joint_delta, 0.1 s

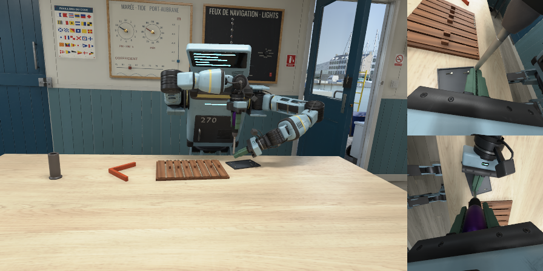R joints 142 8 -89 99 108 -91 -13, 417 39 955, 0 0 -100, 97 25 0, 34. L joints 120 48 -110 113 143 -35 113, 417 55 807, -20 -83 -51, -97 12 19, 2. Torso joints 311. Base. Camera 1620 -242 1194, -97 11 -23, 10 99 4

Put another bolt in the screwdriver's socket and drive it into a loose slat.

R499497500495500499497466 L495504504502498503491498
